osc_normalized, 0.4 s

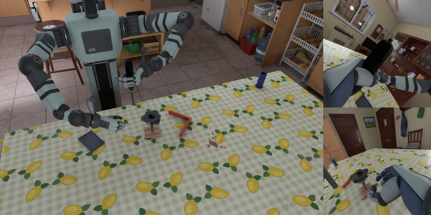R 559 27 141, -45 76 -47, 86 51 0, 7, tips 15 25 90, 15 54 92, 6 36 62, -8 34 56. L 470 41 306, -16 -99 -2, -99 16 1, 0, tips 12 -47 98, 18 -44 104, 3 -42 103, -11 -43 103. Base. Camera 1294 -63 882, -69 25 -68, 34 94 1

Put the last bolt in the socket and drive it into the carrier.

[0.003, -0.001, -0.002, 0.000, 0.000, 0.000, 0.83, 0.000, 0.000, 0.000, 0.000, 0.000, 0.000, 0.000, 0.000, 0.000, 0.000, 0.000, 0.000, 0.004, -0.001, -0.002, 0.000, 0.000, 0.000, 1.00, 0.000, 0.000, 0.000, 0.000, 0.000, 0.000, 0.000, 0.000, 0.000, 0.000, 0.000, 0.000, 0.000, 0.000, 0.000]
